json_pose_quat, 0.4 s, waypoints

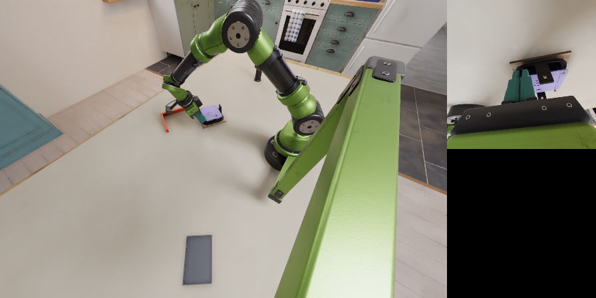R 401 52 804, -22 -35 -91, 84 -55 1, 6. Camera 21 439 1297, 33 -49 -81, -83 -56 0
{"arm": {"position": [0.401, 0.052, 0.804], "rotation": [0.107, 0.860, 0.464, -0.184], "gripper": 0.006}}

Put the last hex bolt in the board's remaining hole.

{"arm": {"position": [0.401, 0.052, 0.802], "gripper": 0.012}}
